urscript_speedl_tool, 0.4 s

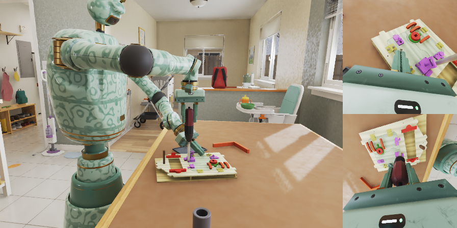R 72 203 877, 1 100 1, -99 1 -12, 34. L 135 372 947, 64 57 -52, -63 0 -78, 2. Base. Camera 410, 0 20 98, 100 0 0

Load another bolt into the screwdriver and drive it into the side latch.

speedl(in_tool([0.000, 0.001, -0.004, 0.00, 0.00, 0.00]), a=5) # right
rq_move(198) # right
speedl(in_tool([-0.007, 0.001, 0.005, 0.00, 0.00, 0.00]), a=5) # left
rq_move(255) # left
set_base([0.000, 0.000, 0.000])
